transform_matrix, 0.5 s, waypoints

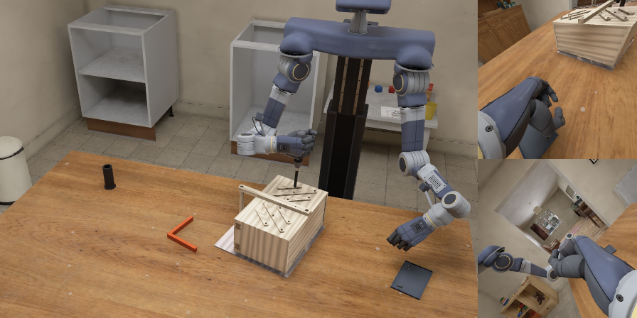R 345 -74 378, -72 69 2, 69 71 13, 0, tips 35 64 103, 20 38 67, 6 37 67, -9 33 63, -22 31 60. L 459 243 88, -30 -30 -91, -71 71 0, 4, tips 18 -33 107, 18 -61 108, 6 -43 74, -10 -40 66, -22 -39 60. Base. Camera 1864 80 1230, -81 -23 -53, -28 96 2
right matrix: -0.075 0.690 -0.720 0.345 -0.107 0.712 0.694 -0.074 0.991 0.129 0.020 0.378; gripper: 0.000; thumb: 0.035 0.064 0.103; index: 0.020 0.038 0.067; middle: 0.006 0.037 0.067; ring: -0.009 0.033 0.063; little: -0.022 0.031 0.060
left matrix: -0.642 -0.708 -0.296 0.459 -0.643 0.707 -0.296 0.243 0.419 0.000 -0.908 0.088; gripper: 0.004; thumb: 0.018 -0.033 0.107; index: 0.018 -0.061 0.108; middle: 0.006 -0.043 0.074; ring: -0.010 -0.040 0.066; little: -0.022 -0.039 0.060
base: 0.000 0.000 0.000

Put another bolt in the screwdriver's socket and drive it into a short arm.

right matrix: -0.330 0.483 -0.811 0.309 -0.042 0.851 0.523 -0.032 0.943 0.207 -0.260 0.381; thumb: 0.034 0.064 0.102; index: 0.021 0.045 0.059; middle: 0.005 0.044 0.060; ring: -0.011 0.043 0.053; little: -0.021 0.039 0.048
left matrix: -0.641 -0.708 -0.296 0.459 -0.642 0.707 -0.297 0.243 0.419 0.000 -0.908 0.087; gripper: 0.005; middle: 0.006 -0.044 0.074; ring: -0.010 -0.040 0.065; little: -0.021 -0.039 0.059
